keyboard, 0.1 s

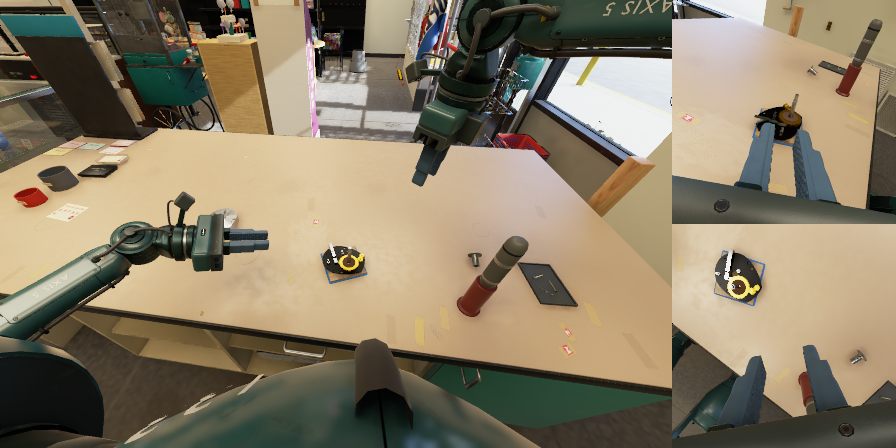R 158 222 363, -8 99 9, 68 -1 73, 35. L -154 367 336, 92 26 28, 29 0 -96, 19. Base. Camera 502, 0 69 72, 100 0 0

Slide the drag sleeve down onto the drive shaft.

R> d20 f3 i1 e6 j1
